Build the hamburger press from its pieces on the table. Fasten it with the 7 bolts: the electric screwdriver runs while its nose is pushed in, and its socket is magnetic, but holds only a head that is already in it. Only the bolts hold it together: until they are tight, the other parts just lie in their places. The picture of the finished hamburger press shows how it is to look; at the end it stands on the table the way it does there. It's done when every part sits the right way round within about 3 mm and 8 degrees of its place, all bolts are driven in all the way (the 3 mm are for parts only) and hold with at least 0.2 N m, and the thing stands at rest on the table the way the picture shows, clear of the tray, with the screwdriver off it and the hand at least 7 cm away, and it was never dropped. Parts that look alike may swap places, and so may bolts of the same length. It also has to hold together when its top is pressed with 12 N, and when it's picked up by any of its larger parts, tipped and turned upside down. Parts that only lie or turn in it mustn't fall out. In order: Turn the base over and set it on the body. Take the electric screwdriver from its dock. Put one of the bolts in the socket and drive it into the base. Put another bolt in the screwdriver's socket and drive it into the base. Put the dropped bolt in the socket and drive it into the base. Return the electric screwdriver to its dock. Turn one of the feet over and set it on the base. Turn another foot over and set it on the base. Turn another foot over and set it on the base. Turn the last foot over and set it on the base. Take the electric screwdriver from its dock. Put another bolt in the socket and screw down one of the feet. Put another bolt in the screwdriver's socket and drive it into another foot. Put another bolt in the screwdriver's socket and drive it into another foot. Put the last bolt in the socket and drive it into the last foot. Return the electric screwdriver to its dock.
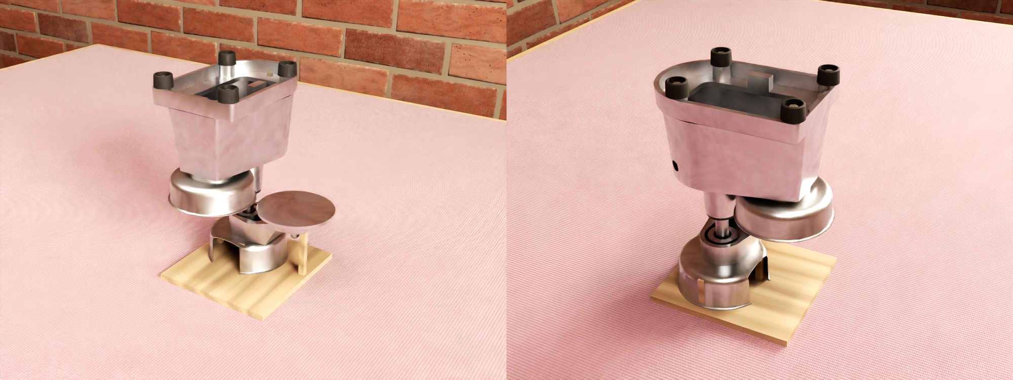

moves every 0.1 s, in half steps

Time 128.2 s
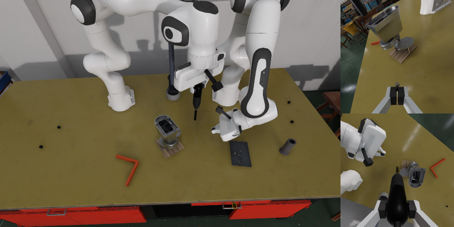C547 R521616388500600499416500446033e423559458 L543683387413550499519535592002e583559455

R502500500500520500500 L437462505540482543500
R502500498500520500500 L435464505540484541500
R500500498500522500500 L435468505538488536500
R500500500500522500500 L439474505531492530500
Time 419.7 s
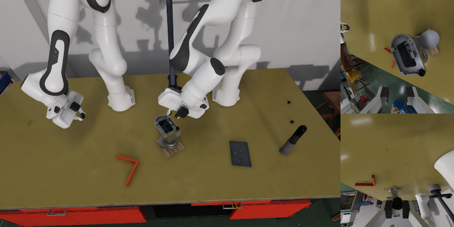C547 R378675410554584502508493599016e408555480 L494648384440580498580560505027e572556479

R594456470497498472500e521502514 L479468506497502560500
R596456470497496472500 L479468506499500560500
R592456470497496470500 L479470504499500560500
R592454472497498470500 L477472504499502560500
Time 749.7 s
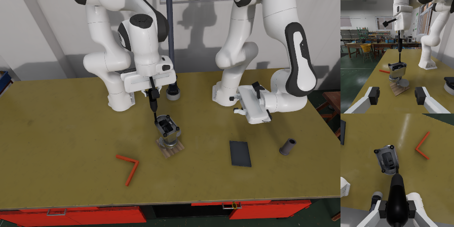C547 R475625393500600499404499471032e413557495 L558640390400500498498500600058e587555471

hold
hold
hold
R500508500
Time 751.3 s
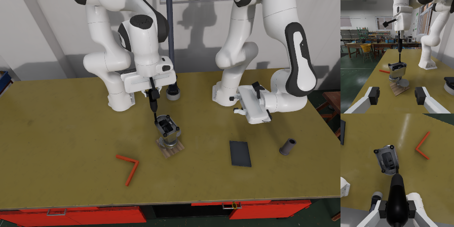C547 R475625393499600499404499471032e413557495 L558640390400500498498500600058e587555471

hold
R500508502
hold
hold
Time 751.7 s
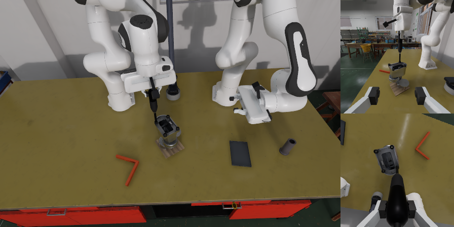C547 R475625393500600499404499471032e413557495 L558640390400500498498500600058e587555471

R500508500
hold
hold
hold
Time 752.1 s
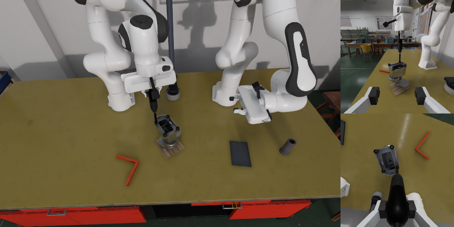C547 R475625393499600499404499471032e413557495 L558640390400500498498500600058e587555471

hold
hold
hold
hold
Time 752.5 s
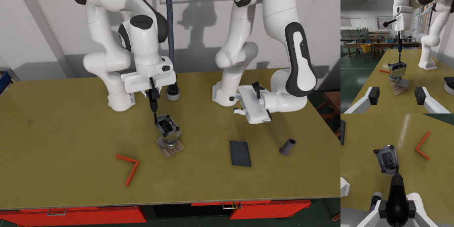C547 R475625393499600499404499471032e413557495 L558640390400500498498500600058e587555471

R498508500
hold
hold
R500508500
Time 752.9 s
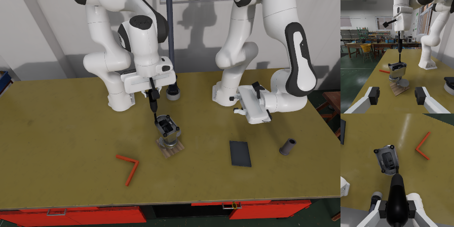C547 R475626393500600499404500471032e413557495 L558640390400500498498500600058e587555471

hold
hold
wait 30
L498500500
R500506500 L490496499
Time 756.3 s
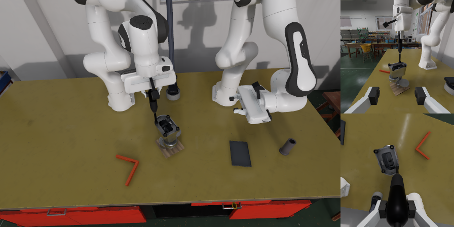C547 R475626393500600499404499471032e413557495 L558640390400500498498500600058e587555471

R500504500 L480490498
R500500500 L460480498
R498496500 L442472498
R500492500 L422466497
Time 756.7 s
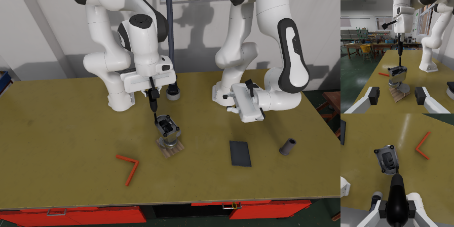C547 R475625393500600499404500471032e413557495 L549635389400500498498500600058e584555475

R500486500 L414466499
R502476500 L418472499
R502466500 L434478499
R506466499500492500500 L458488499
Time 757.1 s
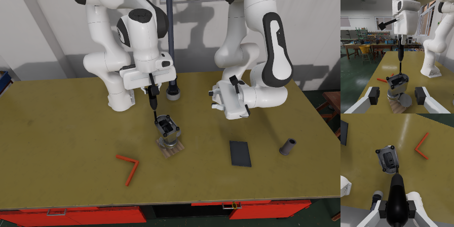C547 R475621393500600498404499471032e412557496 L534630389400501498498500600058e580555482

R514466500500482500500 L476494501
R526470499500470500500
R538474498500458500500
R549480497502450500500 L500500500
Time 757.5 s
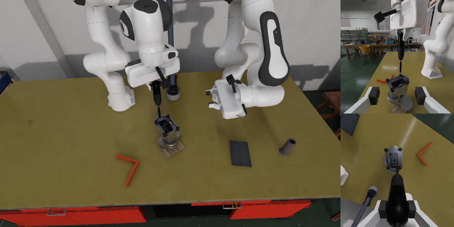C547 R481614393500600499415499448032e412556493 L531629389400500498498500600058e579555483

R555484496502446500500
R559490494500444500500
R563492495500444500500
R567496493500444500500
